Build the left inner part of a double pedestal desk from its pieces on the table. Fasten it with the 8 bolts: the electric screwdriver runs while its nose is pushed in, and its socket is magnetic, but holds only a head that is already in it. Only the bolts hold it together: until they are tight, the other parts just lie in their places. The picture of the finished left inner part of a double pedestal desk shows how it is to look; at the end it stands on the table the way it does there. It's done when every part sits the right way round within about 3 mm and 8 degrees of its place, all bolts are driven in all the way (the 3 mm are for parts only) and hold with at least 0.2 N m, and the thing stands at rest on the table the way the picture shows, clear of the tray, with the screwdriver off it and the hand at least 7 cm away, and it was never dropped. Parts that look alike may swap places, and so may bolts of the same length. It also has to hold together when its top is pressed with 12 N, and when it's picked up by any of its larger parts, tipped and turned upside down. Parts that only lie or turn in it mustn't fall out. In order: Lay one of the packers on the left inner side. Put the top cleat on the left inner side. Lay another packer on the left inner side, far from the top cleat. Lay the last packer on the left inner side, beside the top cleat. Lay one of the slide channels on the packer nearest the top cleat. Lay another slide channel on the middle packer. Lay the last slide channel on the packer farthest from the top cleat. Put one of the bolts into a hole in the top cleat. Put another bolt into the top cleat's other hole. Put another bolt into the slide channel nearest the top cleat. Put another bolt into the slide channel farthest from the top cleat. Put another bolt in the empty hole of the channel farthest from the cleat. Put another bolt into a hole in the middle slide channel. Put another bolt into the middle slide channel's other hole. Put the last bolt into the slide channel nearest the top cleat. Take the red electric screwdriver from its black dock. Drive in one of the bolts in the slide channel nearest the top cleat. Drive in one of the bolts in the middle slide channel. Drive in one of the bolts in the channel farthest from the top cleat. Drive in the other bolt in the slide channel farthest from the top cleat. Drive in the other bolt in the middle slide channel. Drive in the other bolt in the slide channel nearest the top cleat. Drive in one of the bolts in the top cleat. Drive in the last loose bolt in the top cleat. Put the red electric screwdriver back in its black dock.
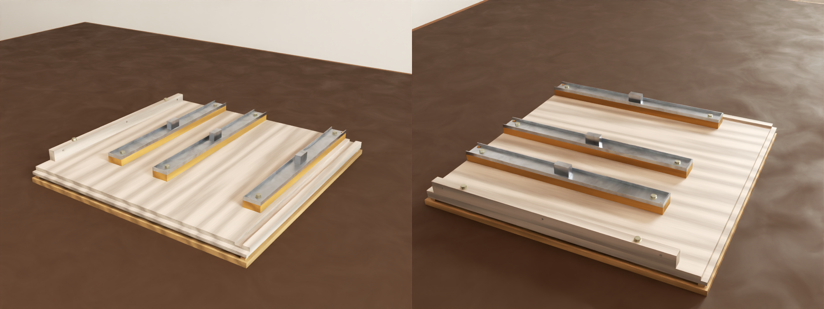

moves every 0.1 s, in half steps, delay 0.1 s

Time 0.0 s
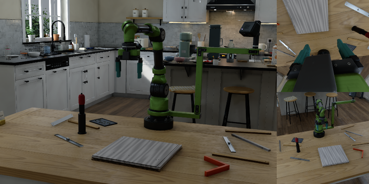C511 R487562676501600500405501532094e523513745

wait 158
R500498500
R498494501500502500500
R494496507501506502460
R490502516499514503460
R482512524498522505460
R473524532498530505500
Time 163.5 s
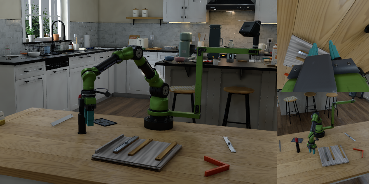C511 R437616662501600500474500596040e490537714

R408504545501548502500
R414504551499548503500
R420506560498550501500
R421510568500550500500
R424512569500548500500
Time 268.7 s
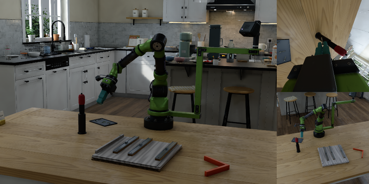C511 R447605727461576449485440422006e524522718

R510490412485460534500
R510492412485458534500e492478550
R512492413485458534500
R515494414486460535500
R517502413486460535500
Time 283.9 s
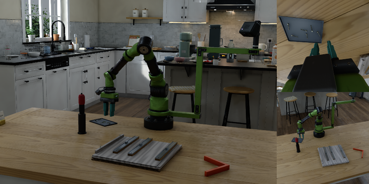C511 R457630757500600496586499449030e504527717

R486526537511506495500
R492518521505504497500
R498510510
R499506503503500501500
hold
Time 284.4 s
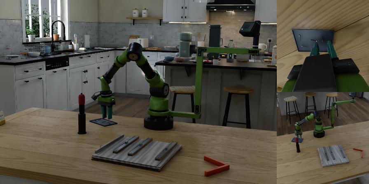C511 R454636766504600505583499444030e493534715

hold
hold
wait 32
R500502500500500500480
R500510500
R499520498
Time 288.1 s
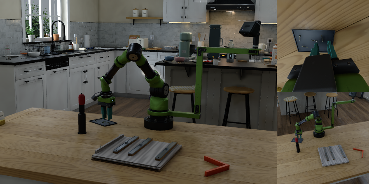C511 R454636766504600506583500444030e493535715

R499524498
R499524498500498500500
R499518498
R500512500
R500508500
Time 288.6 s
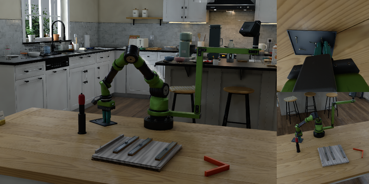C511 R454642766504600506583500444010e490537714

R500504500
hold
hold
hold
hold
R500502500
hold
R500504500
R500506500
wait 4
R500504500
R500500500500500500490
hold
hold
hold
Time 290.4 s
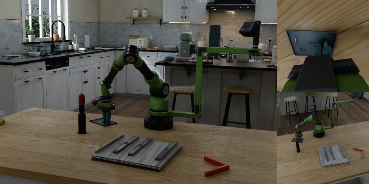C511 R454643766504600505583500445010e489537715

hold
hold
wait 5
Re501488513
hold
hold
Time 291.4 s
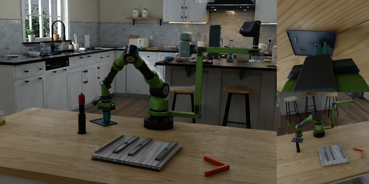C511 R454643766504600506583500444006e489537716

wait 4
R500498500
R500492500
R503482496
R506470489495496498500
R510460478488490497500
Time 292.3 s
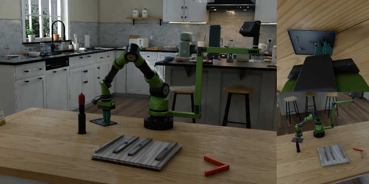C511 R454640765504600505583500445006e492533717

R518452463480484496500
R527450450473480495500
R535454437466476494500
R540462429459470493500
R543472422456468492500
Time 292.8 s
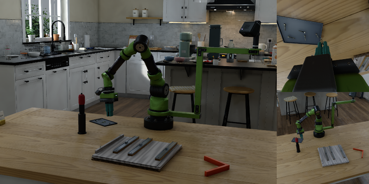C511 R460628754508599485591487460006e503523726

R545480422456468492500
R549486420457468493500
R551488421457468493500
R549486420456468492500
R544488420456468492500
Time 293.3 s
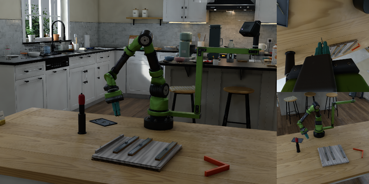C511 R474622731526583450596471502006e506518738

R545492422456468492500
R546494423456470492500
R546494428456470492500
R545494431457468493500
R545498431457468493500
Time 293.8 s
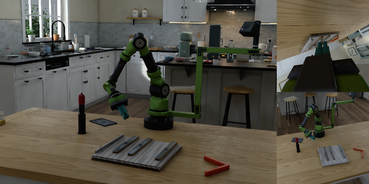C511 R485620712546558433589473538006e498522734

R546502432457468493500
R546506437457470493500
R544512442461472492500
R539516451466476494500
R529518462474482497500
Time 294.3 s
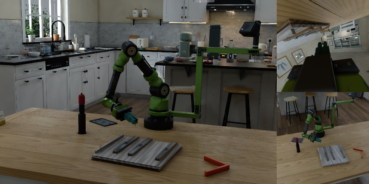C511 R498621694569528434571489570006e485533726

R519518474483488497500
R510514484490492498500
R504510494
R502508499
hold
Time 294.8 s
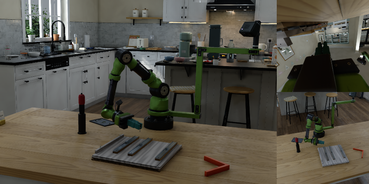C511 R502625687577516438563499578006e479541721

hold
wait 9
R499500498
R493502490
R484506479
R480508472
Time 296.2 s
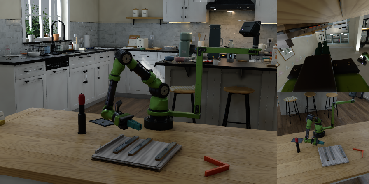C511 R502626686577517438563499578006e479542721

R480508472
R485508478
R490506487
R496506495
R499508498
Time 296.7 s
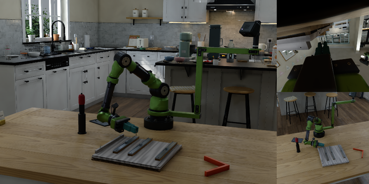C511 R497628680577517438563499578006e478545718

R500508500
R500506500
R500506500
R500506500
hold
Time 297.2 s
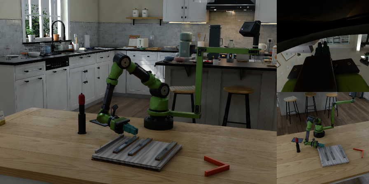C511 R497630680577517438563499578006e477546717

R500502500
R500502500
hold
hold
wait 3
Re485496525
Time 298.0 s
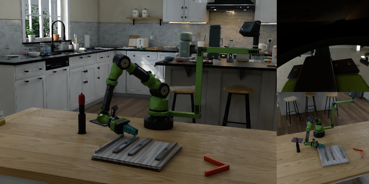C511 R497630680577517438563499578006e477547717

hold
R498502501
R500504500500500500515
R500502500500500500507
hold
